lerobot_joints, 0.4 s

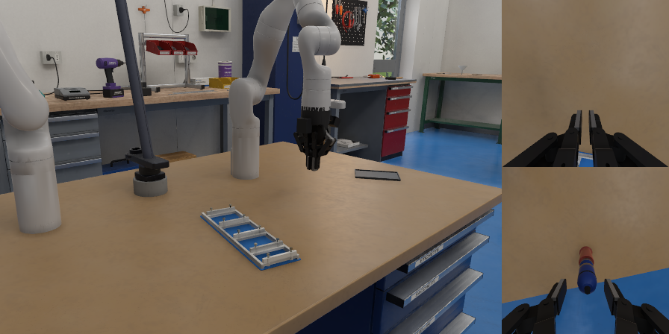R joints 79 -21 148 102 13 60 -39, 175 -722 215, 0 0 -100, 97 -23 0, 55. L joints -13 23 -30 119 17 42 62, 400 270 131, 0 0 -100, 100 0 0, 10. Camera 1093 -584 408, -71 65 -26, 67 74 1
{"right_j1.pos": 79.3, "right_j2.pos": -21.4, "right_j3.pos": 148.2, "right_j4.pos": 102.3, "right_j5.pos": 12.5, "right_j6.pos": 60.0, "right_j7.pos": -39.3, "right_grip.pos": 64, "left_j1.pos": -13.4, "left_j2.pos": 23.3, "left_j3.pos": -30.0, "left_j4.pos": 119.3, "left_j5.pos": 17.2, "left_j6.pos": 41.6, "left_j7.pos": 62.4, "left_grip.pos": 12}

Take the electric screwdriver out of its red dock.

{"right_j1.pos": 81.5, "right_j2.pos": -24.5, "right_j3.pos": 150.2, "right_j4.pos": 106.2, "right_j5.pos": 14.7, "right_j6.pos": 53.0, "right_j7.pos": -41.6, "right_grip.pos": 64, "left_j1.pos": -13.4, "left_j2.pos": 23.3, "left_j3.pos": -30.1, "left_j4.pos": 119.3, "left_j5.pos": 17.2, "left_j6.pos": 41.6, "left_j7.pos": 62.4, "left_grip.pos": 12}
